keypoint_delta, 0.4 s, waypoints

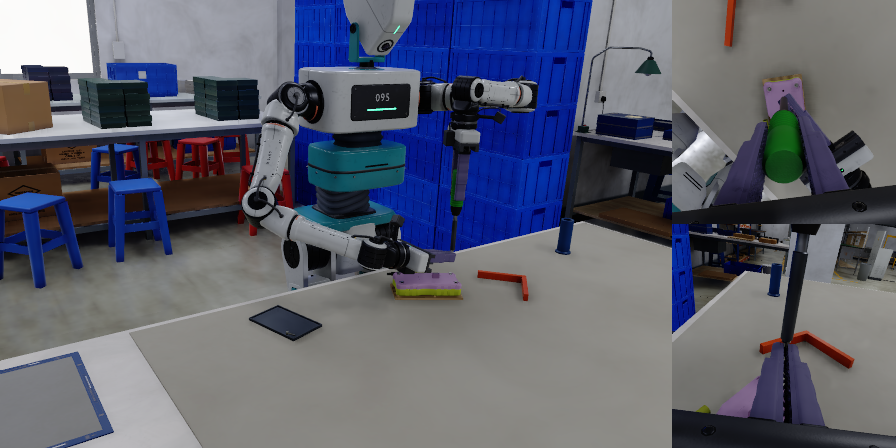R 308 535 1412, 82 21 54, 55 1 -83, 3. L 317 367 1419, 0 100 0, 6 0 -100, 32. Base. Camera 1401, 1 31 95, 100 -3 0

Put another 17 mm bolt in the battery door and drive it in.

R500511501501476506506476498 L501500500501500533500499469 B500500500
